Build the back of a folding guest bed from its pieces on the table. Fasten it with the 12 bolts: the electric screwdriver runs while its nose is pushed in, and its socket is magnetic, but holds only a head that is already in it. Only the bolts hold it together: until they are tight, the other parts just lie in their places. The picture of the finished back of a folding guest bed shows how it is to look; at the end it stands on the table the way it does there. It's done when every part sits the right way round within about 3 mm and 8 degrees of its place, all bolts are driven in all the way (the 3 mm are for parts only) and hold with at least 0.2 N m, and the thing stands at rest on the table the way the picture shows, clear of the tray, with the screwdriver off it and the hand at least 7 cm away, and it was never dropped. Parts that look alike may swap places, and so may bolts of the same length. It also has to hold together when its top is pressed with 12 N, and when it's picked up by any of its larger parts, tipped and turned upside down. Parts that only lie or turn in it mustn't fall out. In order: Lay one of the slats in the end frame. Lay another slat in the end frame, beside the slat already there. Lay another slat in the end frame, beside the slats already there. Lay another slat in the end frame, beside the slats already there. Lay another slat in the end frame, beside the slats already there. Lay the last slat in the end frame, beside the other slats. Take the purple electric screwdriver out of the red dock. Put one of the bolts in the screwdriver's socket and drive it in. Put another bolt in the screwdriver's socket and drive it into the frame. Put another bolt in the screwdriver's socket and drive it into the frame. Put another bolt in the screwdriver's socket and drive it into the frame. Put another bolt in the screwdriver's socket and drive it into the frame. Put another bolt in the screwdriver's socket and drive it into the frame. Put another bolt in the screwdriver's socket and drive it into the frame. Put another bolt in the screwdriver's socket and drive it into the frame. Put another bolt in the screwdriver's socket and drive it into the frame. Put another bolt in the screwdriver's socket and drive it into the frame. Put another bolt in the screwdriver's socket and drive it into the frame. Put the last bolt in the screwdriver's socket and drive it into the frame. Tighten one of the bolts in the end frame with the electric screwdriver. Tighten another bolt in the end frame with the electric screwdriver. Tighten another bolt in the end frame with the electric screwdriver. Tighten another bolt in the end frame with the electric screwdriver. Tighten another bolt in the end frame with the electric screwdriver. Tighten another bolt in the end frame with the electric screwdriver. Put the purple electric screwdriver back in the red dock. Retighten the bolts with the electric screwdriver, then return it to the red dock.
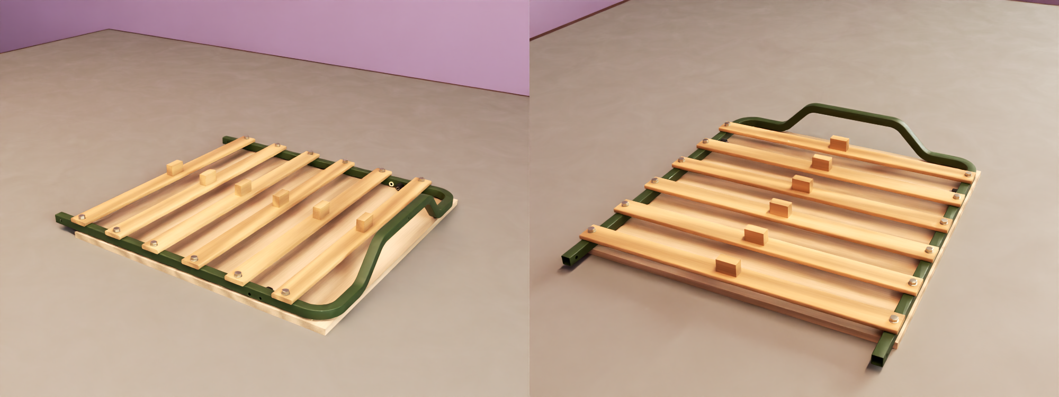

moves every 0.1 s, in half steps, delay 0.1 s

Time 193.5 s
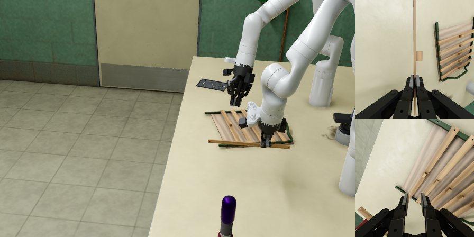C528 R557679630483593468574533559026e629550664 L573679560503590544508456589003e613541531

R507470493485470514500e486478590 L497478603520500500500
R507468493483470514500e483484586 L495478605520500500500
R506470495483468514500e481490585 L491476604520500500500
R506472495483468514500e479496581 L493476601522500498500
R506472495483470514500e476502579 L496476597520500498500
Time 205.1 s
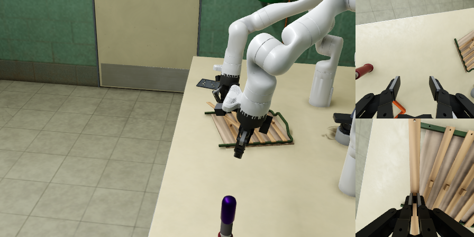C528 R546689629491599488593512534007e621568642 L543646496491595529536475590060e613544515

R489534509513524489500 L473488398487506507500
R491542509509516491500 L470488395485504508500
R495546507504510496500 L471488397485504508500
R498542502 L475488400487504509500
R500530500500500500500 L478494410487504507500
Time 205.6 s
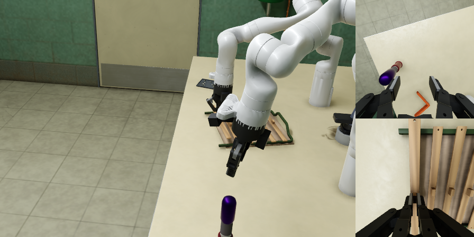C528 R544698632499600499599501516007e613581635 L536642468486597518541490590060e607550505

R500514500 L483510431490502505500
L486524459494502505500
L494530479
L496524496
L498514500498500500500
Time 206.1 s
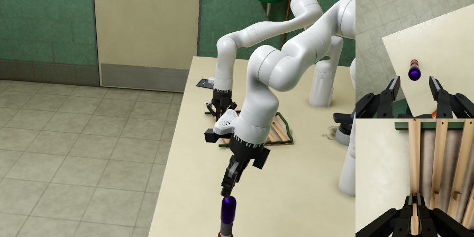C528 R544702632499600499599501515007e612582634 L532645452482598511544498590060e603555498

hold
hold
hold
hold
hold
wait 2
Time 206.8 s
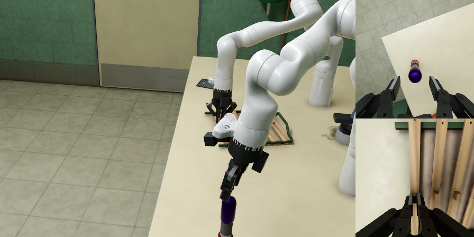C528 R544702632499600499599501516007e612582634 L532647452482598511544498590060e603555498

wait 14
L500506500
R500502500 L500518500
R500506498 L500534500
R500508498 L500550500e488508499
R500506500 L500558500
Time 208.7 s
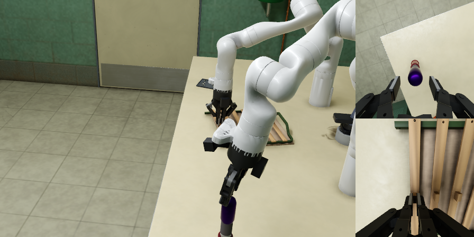C528 R544703632500600499599501515007e612583634 L532652452482598511544498590060e603555498

R500504500 L500560500
L502550498
R500504500 L502540498
L502528498
R500502500
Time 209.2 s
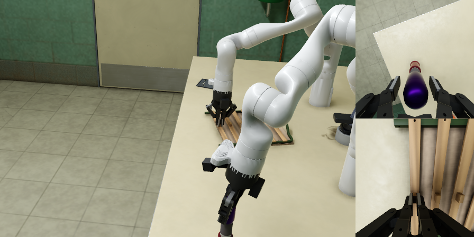C528 R544704632499600499599501515007e612583634 L532665452482598511544498590060e599558496

L500502500
hold
L500500502500500500460
L500500500500500500460
L500498500500500500460
hold
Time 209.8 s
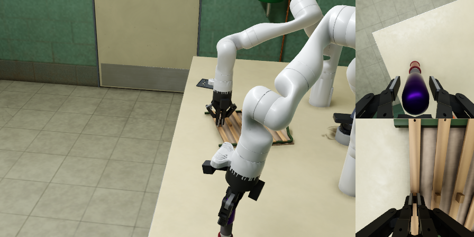C528 R544704632499600499599501516007e612583633 L532667452482598511544498590060e599559496

L500500500500500500460
hold
hold
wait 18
R500502500500500500519
hold
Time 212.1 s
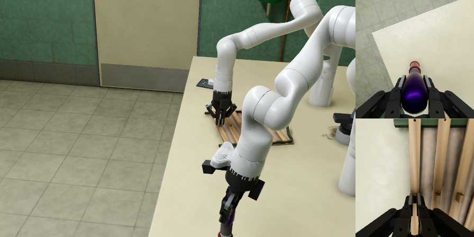C528 R544704632499600499599501516007e612583633 L532666452482598511544498590036e599559495

hold
hold
hold
hold
R500498500
R500488500e506498497
